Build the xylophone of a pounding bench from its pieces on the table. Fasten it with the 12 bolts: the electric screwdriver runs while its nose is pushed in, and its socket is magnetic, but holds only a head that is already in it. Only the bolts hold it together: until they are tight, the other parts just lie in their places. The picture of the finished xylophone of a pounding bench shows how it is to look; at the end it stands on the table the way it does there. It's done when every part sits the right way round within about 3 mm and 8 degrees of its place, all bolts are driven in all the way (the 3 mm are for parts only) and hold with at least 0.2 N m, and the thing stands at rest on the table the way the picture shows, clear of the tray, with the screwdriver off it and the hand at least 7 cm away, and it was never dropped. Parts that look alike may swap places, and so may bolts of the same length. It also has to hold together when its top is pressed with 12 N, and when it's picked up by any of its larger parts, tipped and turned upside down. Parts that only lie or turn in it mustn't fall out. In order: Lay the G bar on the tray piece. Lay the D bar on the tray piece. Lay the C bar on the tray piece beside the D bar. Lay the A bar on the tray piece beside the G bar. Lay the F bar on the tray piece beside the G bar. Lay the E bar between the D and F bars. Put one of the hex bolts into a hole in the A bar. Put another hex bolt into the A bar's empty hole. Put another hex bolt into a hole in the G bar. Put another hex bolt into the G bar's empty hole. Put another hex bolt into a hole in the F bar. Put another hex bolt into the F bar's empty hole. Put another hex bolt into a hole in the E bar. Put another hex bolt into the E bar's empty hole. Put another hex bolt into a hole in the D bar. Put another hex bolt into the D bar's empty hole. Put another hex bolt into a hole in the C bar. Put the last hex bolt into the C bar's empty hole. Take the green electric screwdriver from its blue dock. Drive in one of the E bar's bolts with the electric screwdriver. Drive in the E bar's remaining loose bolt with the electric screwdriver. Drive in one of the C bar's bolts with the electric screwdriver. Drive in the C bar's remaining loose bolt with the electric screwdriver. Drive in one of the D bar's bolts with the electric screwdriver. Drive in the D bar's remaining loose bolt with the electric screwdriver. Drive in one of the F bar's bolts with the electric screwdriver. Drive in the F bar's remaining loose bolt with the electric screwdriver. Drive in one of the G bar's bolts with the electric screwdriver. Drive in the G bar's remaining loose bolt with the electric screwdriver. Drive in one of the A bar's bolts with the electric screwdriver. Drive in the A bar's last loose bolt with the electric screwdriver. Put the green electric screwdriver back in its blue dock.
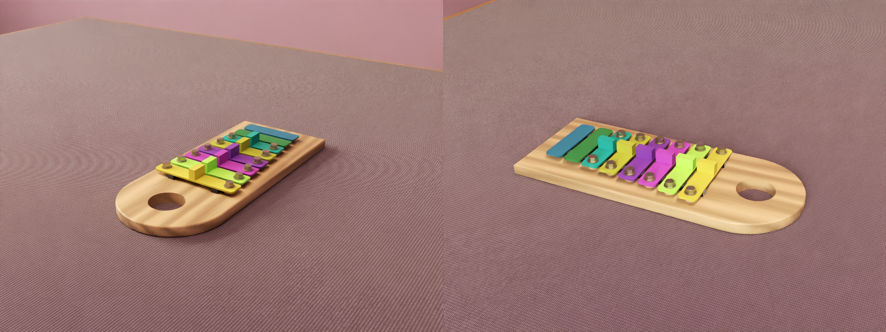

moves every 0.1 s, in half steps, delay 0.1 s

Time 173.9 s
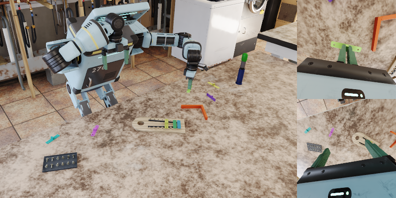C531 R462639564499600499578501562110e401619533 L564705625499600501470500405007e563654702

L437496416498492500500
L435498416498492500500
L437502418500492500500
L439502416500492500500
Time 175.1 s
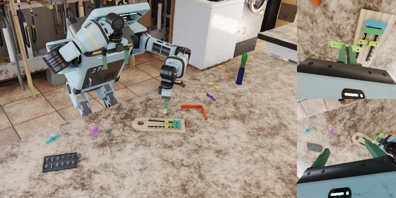C531 R462639564499600499578501562110e401619533 L524707571500600501488501401007e551659643

L442506425498492500500
L446510434498492500500e446496436
L460514450
L476518465498498500500
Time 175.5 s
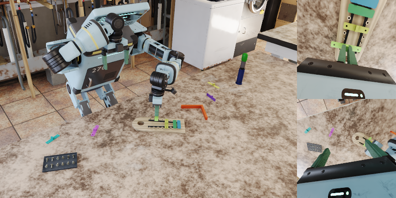C531 R462639564499600499578501562110e401619533 L513709557500600500494500400007e540658629

L489524482
L495520493
L500512500
L500504502
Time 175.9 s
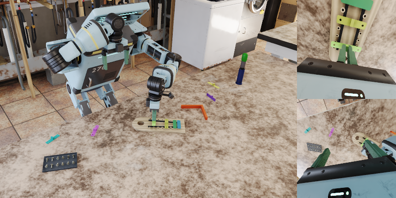C531 R462639564499600499578501562110e401619533 L511713555500600500494500400007e537661627

hold
hold
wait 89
L500500500500498500500
L502504500
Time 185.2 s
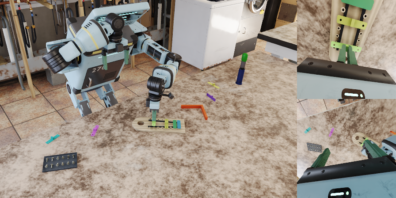C531 R462639564499600499578501562110e401619533 L511713555500600500494500400007e538661627

L502510498
L502514498
L500514500
L500512500
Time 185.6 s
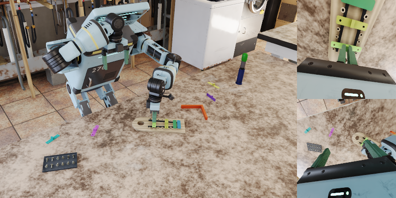C531 R462639564499600499578501562110e401619533 L511715555500600500495500400007e537662627

L500508498
L500506498
L500506500500500500514
L500504500500500500507
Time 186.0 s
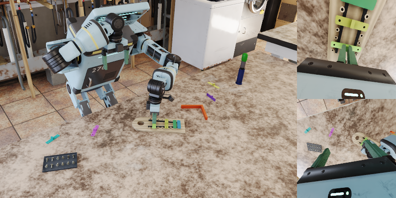C531 R462639564499600499578501562110e401619533 L512717554500600500495500400012e537663627

hold
hold
L500498500
L500492500
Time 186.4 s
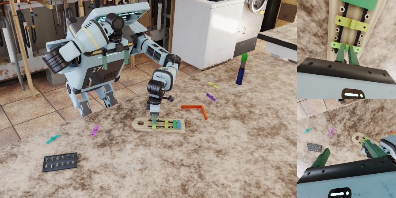C531 R462639564499600499578501562110e401619533 L512717554500600500495500400014e537663627

L500486500
L504476503
L508470510500498500500
L520468524500496500500
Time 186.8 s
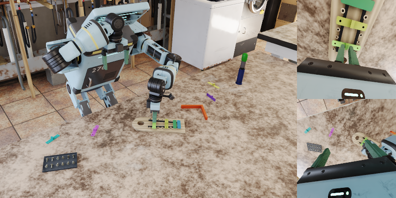C531 R462639564499600499578501562110e401619533 L512712555500600500495500400014e538661628

L532472538500494500506
L545478555500492500500e550488551
L555486566500490500500
L562492574502488500500
